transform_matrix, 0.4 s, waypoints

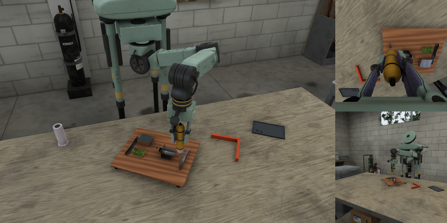R 761 17 190, -2 0 -100, -59 -80 1, 29. Base. Camera 1392 -207 779, -78 22 -58, 28 96 -1
matrix: 0.805 -0.593 -0.018 0.761 -0.593 -0.805 -0.005 0.017 -0.012 0.015 -1.000 0.190; gripper: 0.029
base: 0.000 0.000 0.000

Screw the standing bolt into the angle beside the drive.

matrix: 0.805 -0.593 -0.021 0.761 -0.593 -0.805 -0.008 0.017 -0.012 0.018 -1.000 0.183; gripper: 0.001
